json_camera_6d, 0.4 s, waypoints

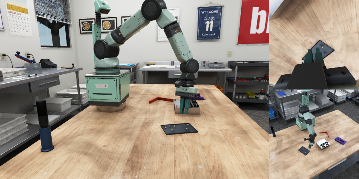R 249 108 892, -10 99 5, 82 11 -56, 12. Camera 372, -2 -98 -22
{"arm": {"position": [0.249, 0.108, 0.892], "rotation": [0.566, 0.014, 0.824, 0.819, 0.110, -0.564], "gripper": 0.012}}

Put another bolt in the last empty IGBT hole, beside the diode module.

{"arm": {"position": [0.240, 0.125, 0.878], "rotation": [0.112, -0.178, 0.978, 0.993, 0.000, -0.114], "gripper": 0.012}}
